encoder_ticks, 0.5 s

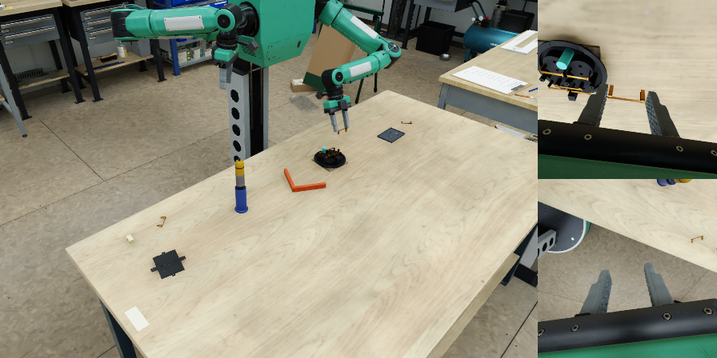R joints 52 103 -36 129 -74 104 -2, 329 -488 408, -8 -6 -99, 54 -84 1, 42. L joints 59 24 -93 119 -147 88 -96, 459 10 104, 40 -7 -91, 20 98 1, 49. Torso joints 699. Base. Camera 1372 -1287 960, -58 56 -59, 69 72 0
2636,3221,1642,3511,1210,3228,2023,42,2717,2326,991,3399,377,3051,953,49,699,0,0,2048

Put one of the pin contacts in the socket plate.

2636,3222,1641,3511,1209,3226,2022,42,2709,2270,995,3359,373,3066,959,39,700,0,0,2048
